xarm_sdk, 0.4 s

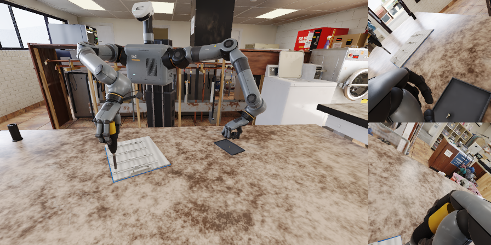R 659 117 934, 4 2 -100, 100 -3 4, 27, tips 17 27 123, 26 71 125, 6 70 124, -14 42 56. L 306 571 820, 0 1 -100, -35 94 1, 1, tips 17 -34 108, 25 -59 109, 6 -44 75, -13 -40 67. Base. Camera 1150 526 1245, -90 -23 -38, -26 97 2
right.set_servo_cartesian([658.6, 116.8, 934.5, 177.8, -1.0, 88.2])
right.set_gripper_position(237)
right.move_thumb(16.8, 26.9, 123.0)
right.move_index(25.7, 70.8, 124.6)
right.move_middle(5.6, 69.6, 123.7)
right.move_ring(-13.5, 42.4, 56.4)
left.set_servo_cartesian([305.9, 571.3, 819.7, 179.7, 0.2, -159.3])
left.set_gripper_position(10)
left.move_thumb(17.0, -33.7, 107.6)
left.move_index(25.0, -58.7, 109.0)
left.move_middle(5.6, -43.9, 75.1)
left.move_ring(-13.1, -40.4, 66.8)
base.move(0.0, 0.0, 0.0)

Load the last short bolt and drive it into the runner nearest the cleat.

right.set_servo_cartesian([658.3, 116.7, 935.9, 177.7, -1.0, 88.2])
right.set_gripper_position(100)
right.move_thumb(21.1, 59.0, 110.0)
right.move_index(25.7, 53.4, 119.9)
right.move_middle(4.6, 53.4, 117.1)
right.move_ring(-13.4, 42.5, 56.3)
left.set_servo_cartesian([305.5, 571.3, 819.9, 179.7, 0.2, -159.3])
left.move_thumb(16.8, -33.7, 108.0)
left.move_index(24.9, -58.9, 109.1)
left.move_middle(5.6, -43.9, 75.3)
left.move_ring(-13.2, -40.4, 66.9)
